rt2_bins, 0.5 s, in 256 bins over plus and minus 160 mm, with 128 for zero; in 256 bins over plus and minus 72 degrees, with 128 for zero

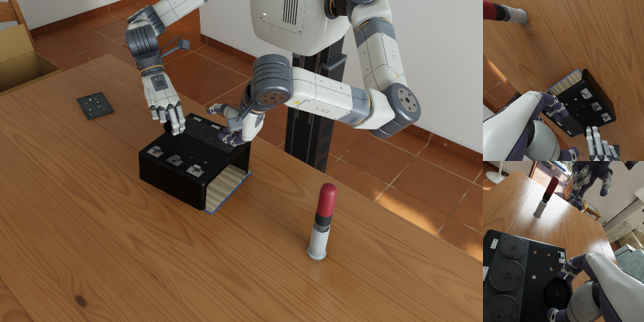R 546 -21 958, -1 3 -100, 34 94 3, 48, tips 15 14 124, 24 77 125, 6 77 125, -10 43 56, -22 42 51. L 558 168 1063, 5 -93 -35, 26 -33 91, 51, tips 15 -14 124, 24 -80 125, 6 -80 125, -10 -40 66, -21 -39 59. Base. Camera 1076 710 1611, -55 -50 -66, -67 74 0

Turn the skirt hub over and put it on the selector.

0 128 129 101 127 127 128 166 128 128 128 128 128 128 128 128 128 128 128 128 128 128 128 128 128 128 128 128 128 118 128 128 128 128 128 128 128 128 128 128 128 128 128 128 128 128 128 128
